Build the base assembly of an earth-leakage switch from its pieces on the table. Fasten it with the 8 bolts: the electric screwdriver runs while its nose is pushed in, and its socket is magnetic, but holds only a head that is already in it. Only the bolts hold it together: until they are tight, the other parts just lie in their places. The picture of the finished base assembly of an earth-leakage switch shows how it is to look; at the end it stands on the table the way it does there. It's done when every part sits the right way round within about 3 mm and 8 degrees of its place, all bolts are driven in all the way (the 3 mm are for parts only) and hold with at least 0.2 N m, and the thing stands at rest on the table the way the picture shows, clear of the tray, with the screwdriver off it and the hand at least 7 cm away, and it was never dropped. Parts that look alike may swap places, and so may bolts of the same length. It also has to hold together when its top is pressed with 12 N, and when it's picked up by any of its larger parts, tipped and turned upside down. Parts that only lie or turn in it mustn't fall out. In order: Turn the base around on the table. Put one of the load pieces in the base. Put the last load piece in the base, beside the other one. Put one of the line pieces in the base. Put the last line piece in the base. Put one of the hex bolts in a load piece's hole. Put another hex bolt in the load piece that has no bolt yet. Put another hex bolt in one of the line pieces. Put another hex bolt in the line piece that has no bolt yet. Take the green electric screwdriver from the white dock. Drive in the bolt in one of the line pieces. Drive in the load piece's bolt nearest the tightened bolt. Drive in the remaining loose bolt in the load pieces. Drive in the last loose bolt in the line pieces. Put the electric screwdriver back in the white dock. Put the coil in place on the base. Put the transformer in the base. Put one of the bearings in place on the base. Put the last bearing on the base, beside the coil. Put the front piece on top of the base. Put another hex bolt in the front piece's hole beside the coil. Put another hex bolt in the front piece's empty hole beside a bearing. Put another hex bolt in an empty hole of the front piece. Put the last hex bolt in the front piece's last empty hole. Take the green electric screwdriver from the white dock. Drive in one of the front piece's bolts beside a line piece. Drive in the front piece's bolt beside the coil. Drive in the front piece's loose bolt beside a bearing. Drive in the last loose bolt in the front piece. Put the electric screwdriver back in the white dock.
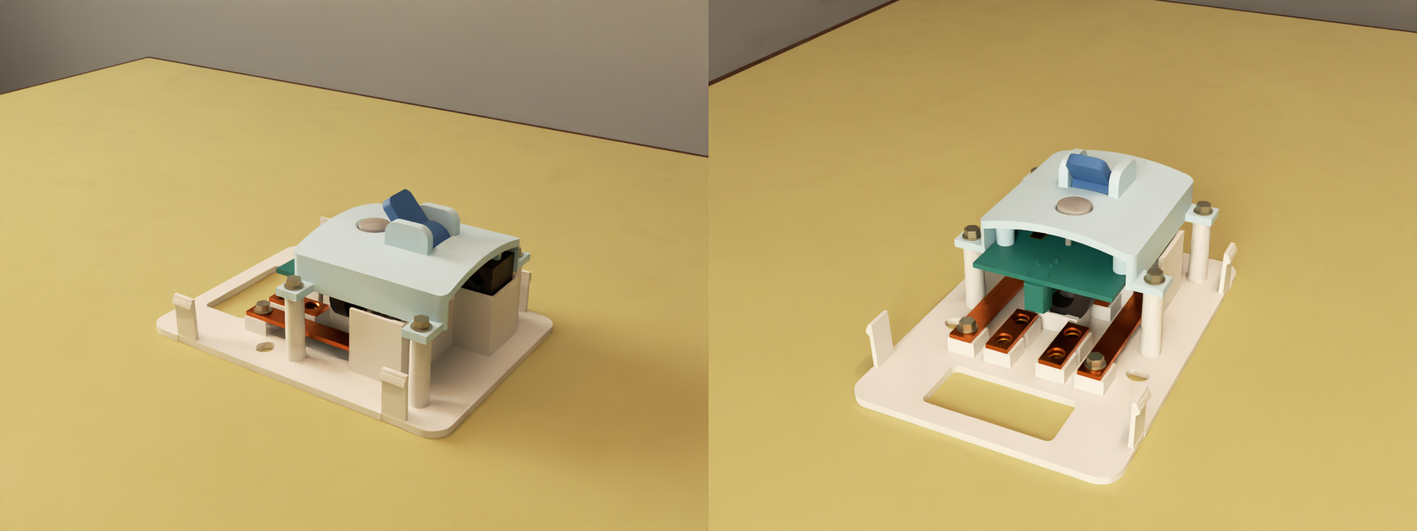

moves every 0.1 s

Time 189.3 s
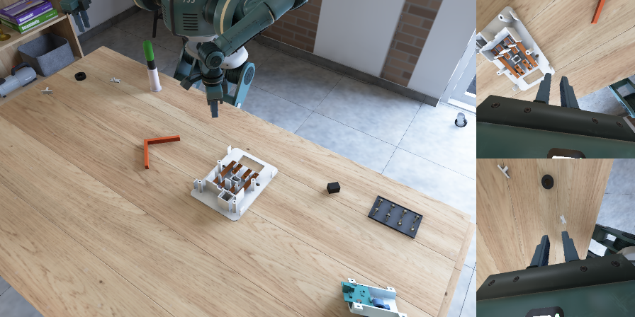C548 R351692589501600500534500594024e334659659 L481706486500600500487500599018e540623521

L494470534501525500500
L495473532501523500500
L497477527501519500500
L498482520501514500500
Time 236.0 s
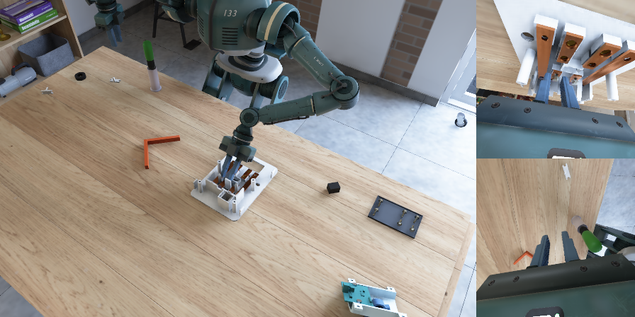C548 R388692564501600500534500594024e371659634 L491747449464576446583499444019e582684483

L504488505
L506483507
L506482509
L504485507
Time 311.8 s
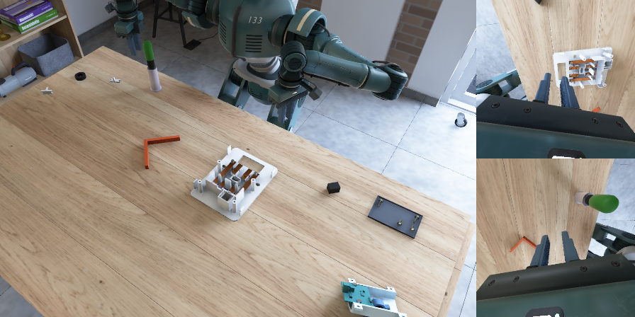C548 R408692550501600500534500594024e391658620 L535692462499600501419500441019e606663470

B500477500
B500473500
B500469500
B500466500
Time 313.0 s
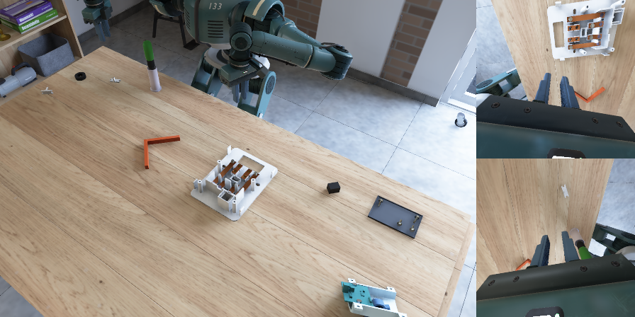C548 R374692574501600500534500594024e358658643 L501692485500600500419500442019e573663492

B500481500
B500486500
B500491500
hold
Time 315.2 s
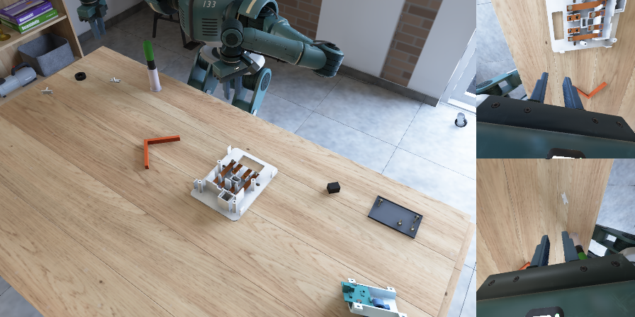C548 R370692576501600500534500594024e352658647 L496692490499600501418500443034e567663496

L485495517502503500500
L478494524503504500500
L471494531503505501500
L467494536504505501500
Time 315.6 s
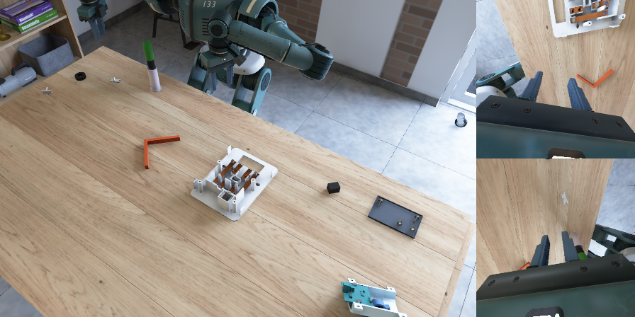C548 R370692576501600500534500594024e352658647 L485690500499600504415501448048e558662490

L466494538505506501500e460489483
L466495539505506501500e460481487
L465496539504506501500
L465498539504506501500
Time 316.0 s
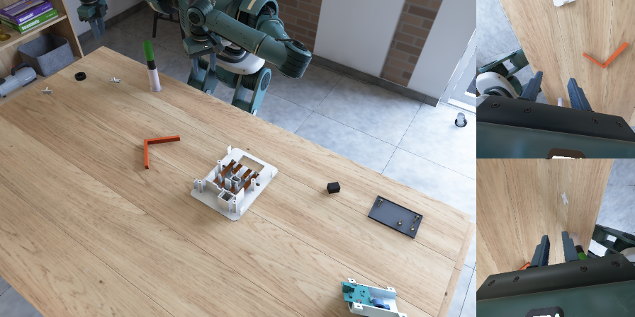C548 R370692576501600500534500594024e352657647 L470688517499599510410504456048e540655483

L464500539505506501500
L464501539505506502500e451490497
L464501539504506502500
L465501539504506502500
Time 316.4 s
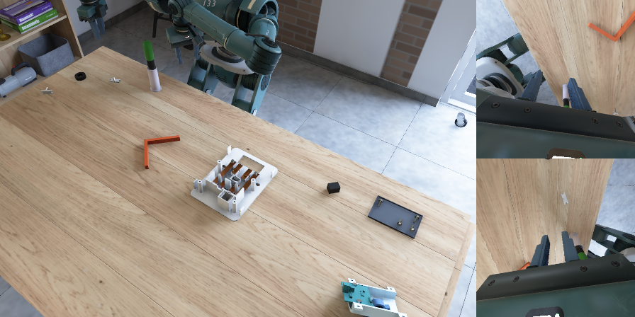C548 R370692576501600500534500594024e352657647 L455688534499599517407505464048e518651482

L465501539504506502500
L464501539505506503500
L464502538505506503500
L465504538504506502500
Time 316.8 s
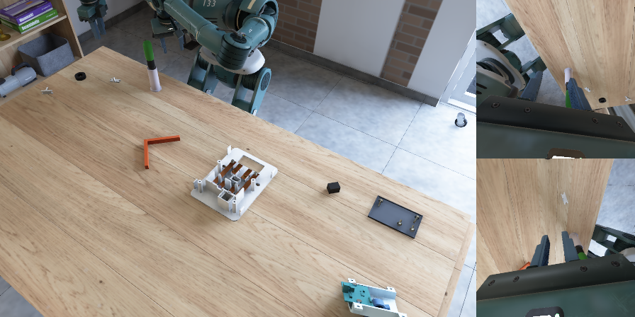C548 R370692576501600500534500594024e352657647 L440689550498597523404504473048e497650485

L465504537504506502500
L464505538504506503500
L465506538504506503500
L465508537504506503500
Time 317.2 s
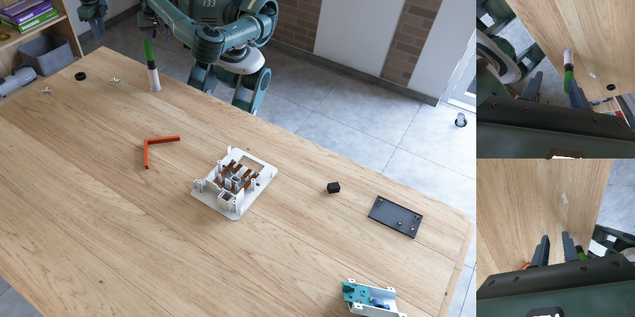C548 R370692576501600500534500594024e352657647 L426691566498596528402503482048e478650494

L466509536504506503500
L469509533504505503500
L474507527503504502500
L481506520503503502500
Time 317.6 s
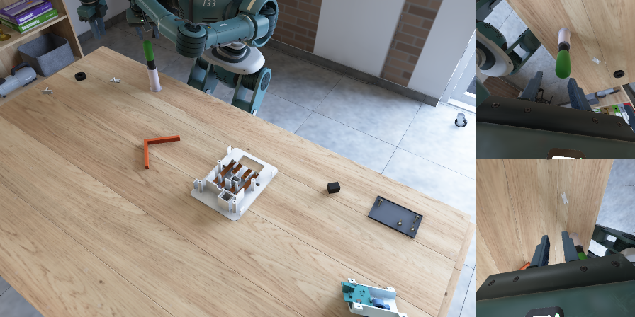C548 R370692576501600500534500594024e352657647 L414694579498594533401501489048e465653504

L487504512
L493502506
hold
hold
L500500500
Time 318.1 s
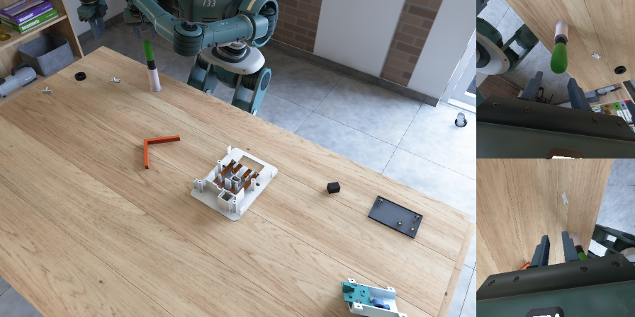C548 R370692576501600500534500594024e352657647 L411695582497594534400500490048e462654507

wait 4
L500502500
L500505499
L499510499500501500500
L499516499
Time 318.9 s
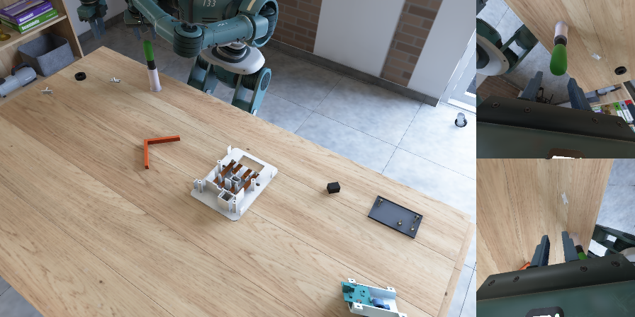C548 R370692576501600500534500594024e352657647 L411697582497594534400500491048e462655507

L499522499
L500525499
L500527500
L500527500
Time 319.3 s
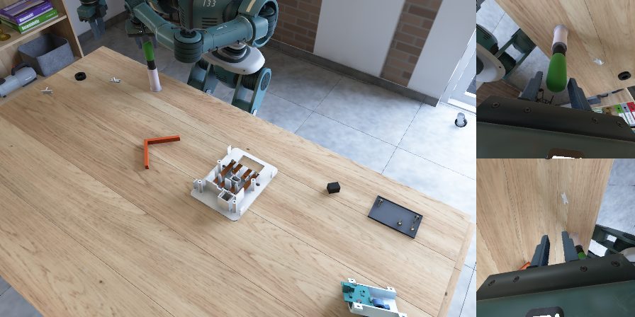C548 R370692576501600500534500594024e352657647 L411708581497594534400500491048e462660506

L500524500
L500519500
L500513500e500510500
Re500502499 L499507500
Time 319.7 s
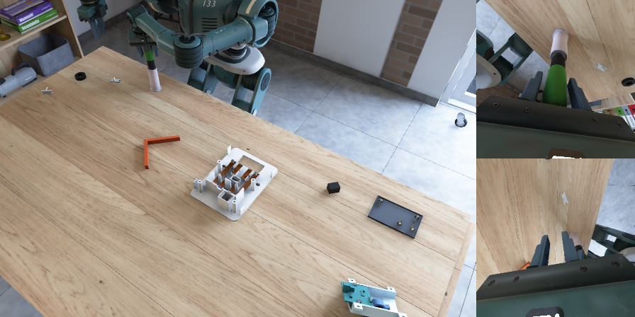C548 R370692576501600500534500594024e352658647 L411716581497594534400500491048e462664506

L499503500
L500500500
hold
hold
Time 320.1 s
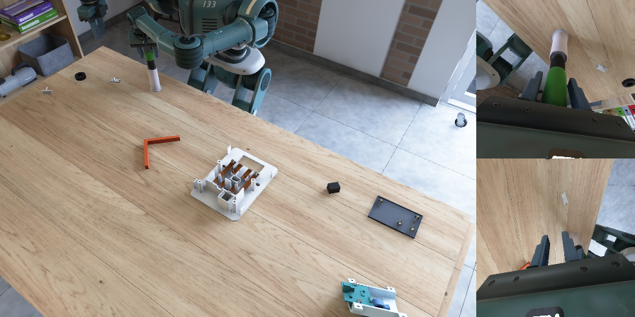C548 R370692576501600500534500594024e352658647 L411717581497594534400500491048e462664506

L500500500500500500460
L500500500500500500460
L500500500500500500460
L499500500500500500465
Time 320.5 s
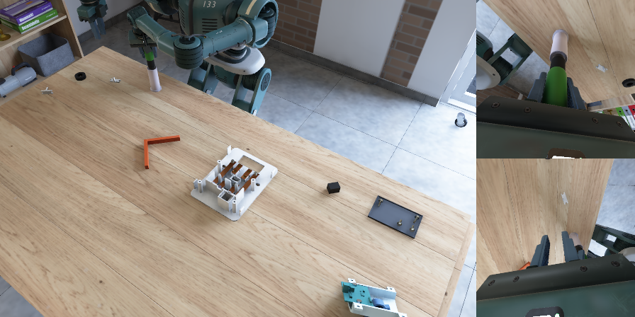C548 R370692576501600500534500594024e352658647 L411717581497594534400500491035e462664506

hold
hold
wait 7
L500497500
L500493499
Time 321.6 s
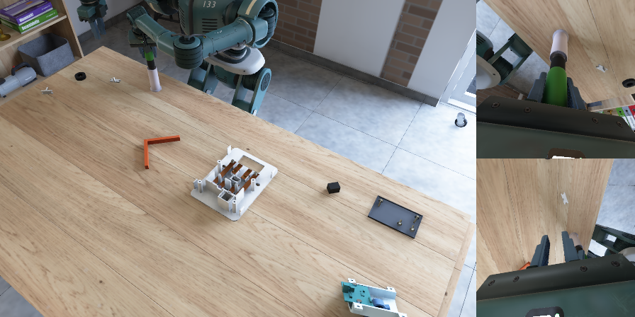C548 R370692576501600500534500594024e352658647 L411716581497594534400500491035e462664506

L500486499
L500478500
L500469500
L501463500e500486502
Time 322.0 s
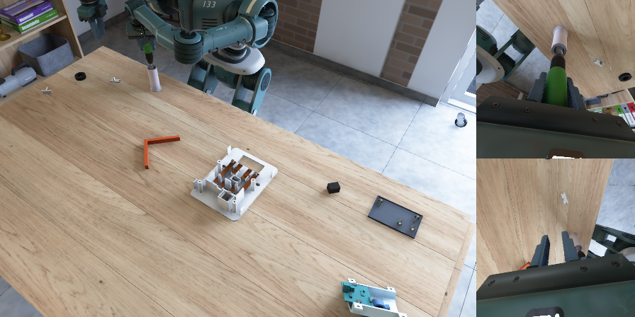C548 R370692576501600500534500594024e352658647 L411706581497594534400500491035e462660506

L502459499
L504460496500499500500
L508464489500497500500
L514470482499496500500
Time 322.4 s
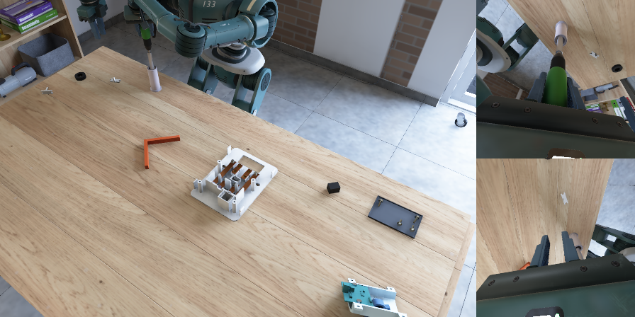C548 R369692577501600500534500594024e352658647 L413690579495593535401499488035e465653505

L523479472497494498500
L527486467498492499500
L531492462499491499500
L532496459499491499500
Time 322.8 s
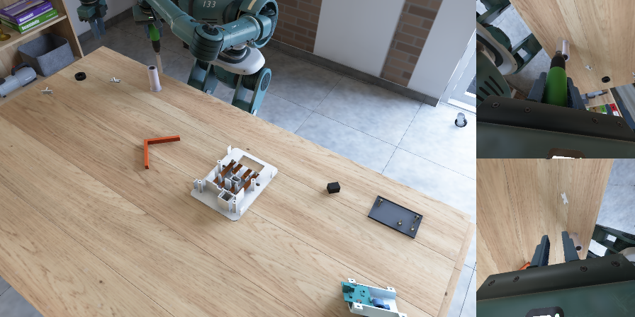C548 R370692576501600500534500594024e352658647 L425685564492595532403500477035e477649495

L533498458499490499500
L534499458499490499500
L534500458499490499500
L534502458499490499500
